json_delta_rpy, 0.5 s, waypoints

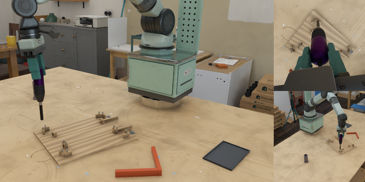R 535 -175 227, -7 9 -99, -84 -54 1, 34. Camera 1094 614 485, -78 -53 -33, -57 82 2

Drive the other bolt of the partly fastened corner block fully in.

{"arm": {"position": {"x": 0.0, "y": -0.2, "z": 1.0}, "grip": 0.00}}
